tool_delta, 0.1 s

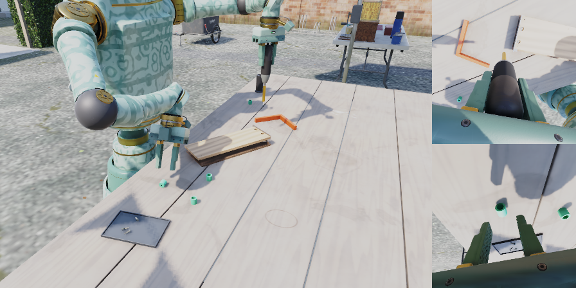R -154 515 805, -13 88 -45, 96 0 -28, 36. L 186 285 1151, 0 100 0, -88 0 -48, 36. Base. Camera 577, 0 48 88, 100 0 0

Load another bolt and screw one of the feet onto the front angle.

R500500502500500500503 L500500499500500500490 B500500500
